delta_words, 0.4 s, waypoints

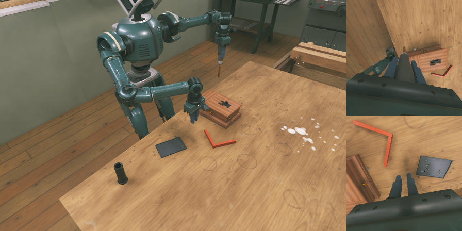R 74 761 861, 0 100 0, -71 0 -71, 15. L 264 600 1269, 0 100 0, 28 0 -96, 35. Base. Camera 905, -3 65 76, 100 5 0

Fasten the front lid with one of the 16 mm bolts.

R left 27 down 21 near 15 ccw 22 L up 1 tipaway 0 close 35 B500500500
